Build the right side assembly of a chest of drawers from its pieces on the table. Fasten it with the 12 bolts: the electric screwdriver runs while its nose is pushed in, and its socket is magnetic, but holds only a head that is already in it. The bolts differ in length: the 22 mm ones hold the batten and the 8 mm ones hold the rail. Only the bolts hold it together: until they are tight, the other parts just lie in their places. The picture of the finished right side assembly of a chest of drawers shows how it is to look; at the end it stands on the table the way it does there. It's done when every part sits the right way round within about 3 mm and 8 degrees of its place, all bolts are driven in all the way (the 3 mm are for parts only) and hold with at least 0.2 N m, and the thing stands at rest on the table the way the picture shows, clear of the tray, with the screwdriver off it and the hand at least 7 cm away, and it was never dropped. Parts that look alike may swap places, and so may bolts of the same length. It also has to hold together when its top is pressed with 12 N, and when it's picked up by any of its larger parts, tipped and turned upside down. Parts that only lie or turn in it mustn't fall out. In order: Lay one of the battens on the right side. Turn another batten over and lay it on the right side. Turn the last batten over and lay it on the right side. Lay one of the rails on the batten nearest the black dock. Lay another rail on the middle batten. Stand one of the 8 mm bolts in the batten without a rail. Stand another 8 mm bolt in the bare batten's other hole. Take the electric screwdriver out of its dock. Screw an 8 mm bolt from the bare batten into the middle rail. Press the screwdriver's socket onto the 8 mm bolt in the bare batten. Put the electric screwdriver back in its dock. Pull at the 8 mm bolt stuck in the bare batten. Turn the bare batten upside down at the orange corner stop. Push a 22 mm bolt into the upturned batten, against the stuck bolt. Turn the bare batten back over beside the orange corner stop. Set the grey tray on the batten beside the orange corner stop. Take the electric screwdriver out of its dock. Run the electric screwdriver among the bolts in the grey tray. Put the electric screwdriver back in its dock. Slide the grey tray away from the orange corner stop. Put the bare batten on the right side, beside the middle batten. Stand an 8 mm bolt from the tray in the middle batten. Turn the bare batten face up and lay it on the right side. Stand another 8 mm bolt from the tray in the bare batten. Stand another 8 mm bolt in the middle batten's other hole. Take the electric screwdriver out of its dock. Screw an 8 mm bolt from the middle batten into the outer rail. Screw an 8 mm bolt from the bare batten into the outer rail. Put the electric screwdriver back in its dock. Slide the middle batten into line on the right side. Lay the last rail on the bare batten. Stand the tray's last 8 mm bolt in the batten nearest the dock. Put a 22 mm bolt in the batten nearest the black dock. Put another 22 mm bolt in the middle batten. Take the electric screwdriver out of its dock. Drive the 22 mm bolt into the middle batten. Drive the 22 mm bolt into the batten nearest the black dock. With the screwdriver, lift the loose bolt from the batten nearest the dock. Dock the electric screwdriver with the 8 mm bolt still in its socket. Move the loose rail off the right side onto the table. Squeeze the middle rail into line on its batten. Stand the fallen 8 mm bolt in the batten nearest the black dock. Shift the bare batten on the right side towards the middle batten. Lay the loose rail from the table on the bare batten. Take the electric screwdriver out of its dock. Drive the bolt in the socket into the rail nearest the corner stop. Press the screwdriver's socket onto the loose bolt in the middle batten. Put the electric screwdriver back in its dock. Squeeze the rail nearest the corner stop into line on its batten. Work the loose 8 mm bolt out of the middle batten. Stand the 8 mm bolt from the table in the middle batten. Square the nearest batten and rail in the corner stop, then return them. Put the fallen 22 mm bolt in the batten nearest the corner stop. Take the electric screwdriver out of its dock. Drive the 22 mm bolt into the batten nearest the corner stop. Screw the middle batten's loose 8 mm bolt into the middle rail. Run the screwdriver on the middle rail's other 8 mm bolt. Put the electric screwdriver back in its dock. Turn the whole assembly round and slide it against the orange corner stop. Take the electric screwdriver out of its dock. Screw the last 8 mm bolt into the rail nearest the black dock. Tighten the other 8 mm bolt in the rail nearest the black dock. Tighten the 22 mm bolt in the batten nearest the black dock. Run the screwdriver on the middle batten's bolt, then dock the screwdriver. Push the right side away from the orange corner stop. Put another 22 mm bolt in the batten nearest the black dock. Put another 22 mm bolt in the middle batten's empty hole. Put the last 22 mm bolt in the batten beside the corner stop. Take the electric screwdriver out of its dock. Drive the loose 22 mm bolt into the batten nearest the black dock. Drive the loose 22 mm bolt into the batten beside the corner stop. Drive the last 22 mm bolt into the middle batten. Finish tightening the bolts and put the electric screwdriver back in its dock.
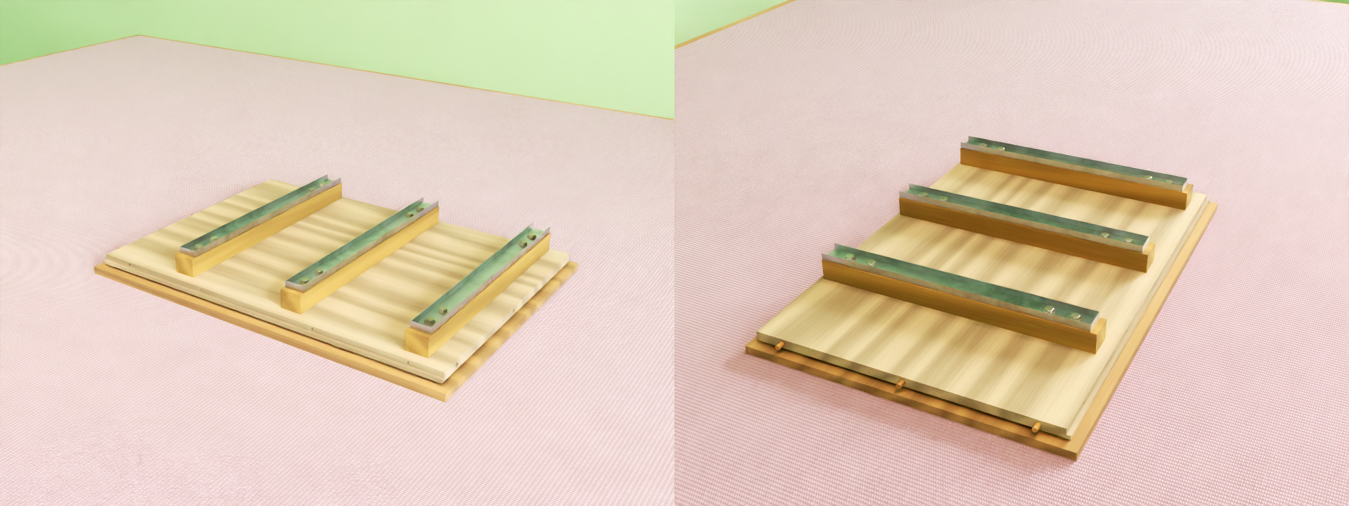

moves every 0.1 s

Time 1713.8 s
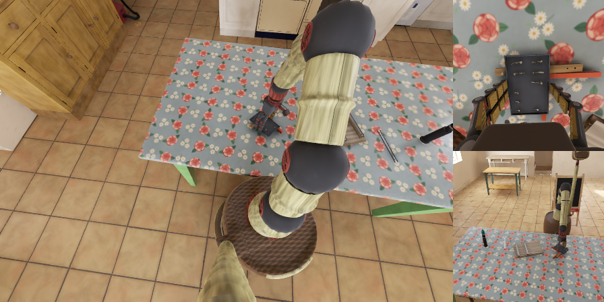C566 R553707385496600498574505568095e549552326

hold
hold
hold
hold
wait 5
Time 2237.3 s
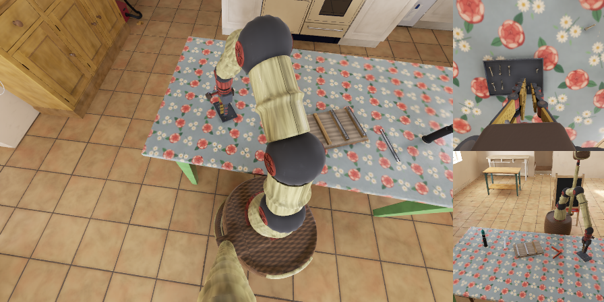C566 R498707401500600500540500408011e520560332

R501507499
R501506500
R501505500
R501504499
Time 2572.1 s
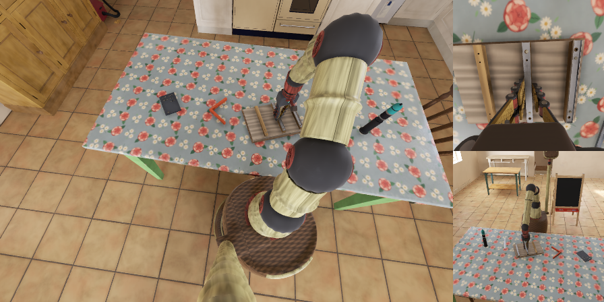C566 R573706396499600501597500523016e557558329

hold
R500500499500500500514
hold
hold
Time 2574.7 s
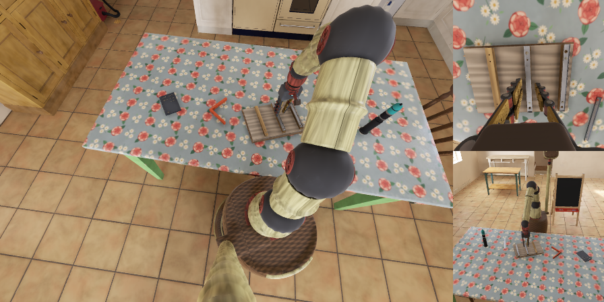C566 R573696396499600501597500523030e556552323

hold
hold
R499498498
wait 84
R500498499
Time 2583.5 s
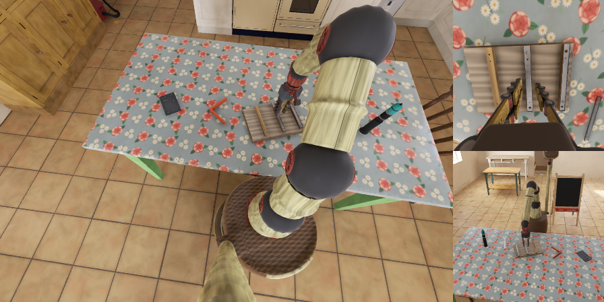C566 R573696396499600501597500523030e556552323

R501496498
R506494496500500500515
R513492493
R522493488500501499500
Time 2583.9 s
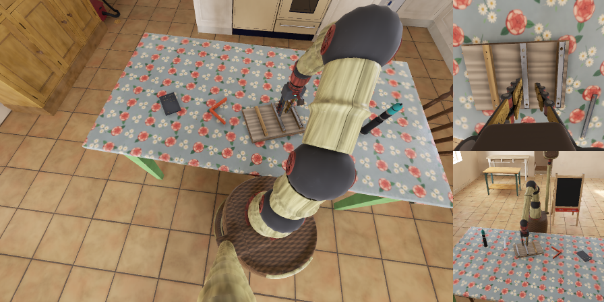C566 R576694395499600501597500523030e557551322

R532494483500502499500
R539495480500502500500
R545497480500502500500
R547499479500502499500
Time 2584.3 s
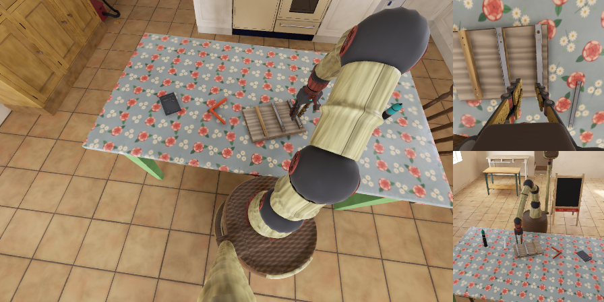C566 R595693387499600501598500520030e564550318

R547501478500502499500
R547500477500502499500
R547500476499502499500
R548500476499502499500
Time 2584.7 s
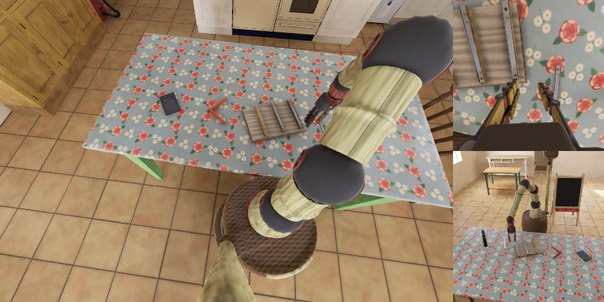C566 R615694377500600501599500517045e573551314

R548500477500502499500
R546501479500502499500
R540503482
R530506486500501498500
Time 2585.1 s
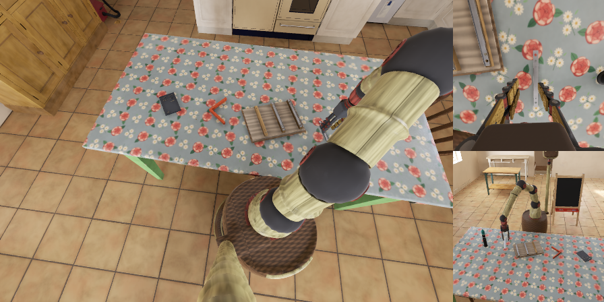C566 R633696369500600501599500515045e582553312

R520507490500501498500
R512506494
R505506497
R500505499
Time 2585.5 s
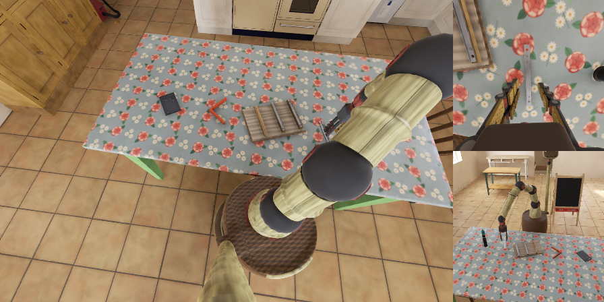C566 R638699367501600501599499514045e586555312

hold
hold
hold
hold
R500498499
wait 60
R499499499500500500488
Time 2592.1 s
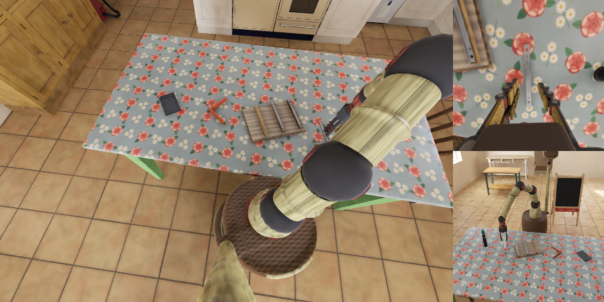C566 R638699367501600501599499514045e586556312

R499501499
R499504499
R499508500
R498511501
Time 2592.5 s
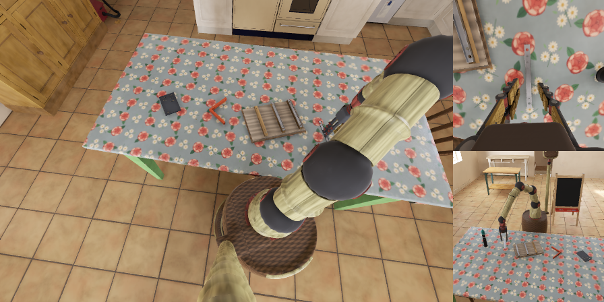C566 R638701367501600501599499514044e587557313

R498514501500500500486
R498514501
R499512500
R500509499
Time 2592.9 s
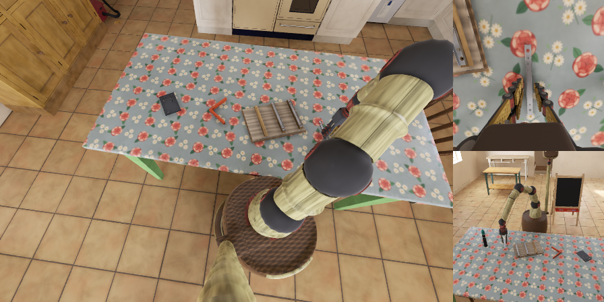C566 R637708368501600500599499514026e589561316

R500507498
R500504499
R499502499
R499501499
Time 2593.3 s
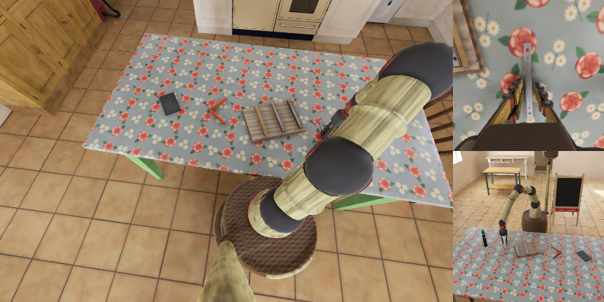C566 R637711368501600501599499514026e590562317

R499500499
hold
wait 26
R500498499500501500474
hold
